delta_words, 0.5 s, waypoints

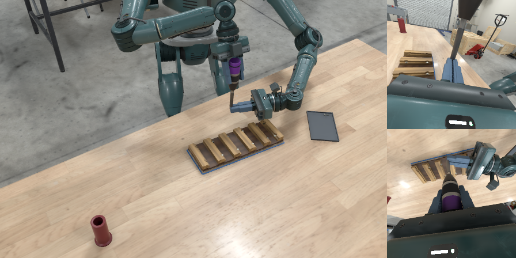R 133 719 969, 19 91 -36, 88 0 47, 36. L 140 851 976, -99 8 -14, -14 0 99, 2. Base. Camera 949, 0 70 72, 100 -1 0

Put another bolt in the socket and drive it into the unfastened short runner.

R left 1 down 1 tipaway 0 close 36 L up 2 tipaway 0 close 2 B500500500
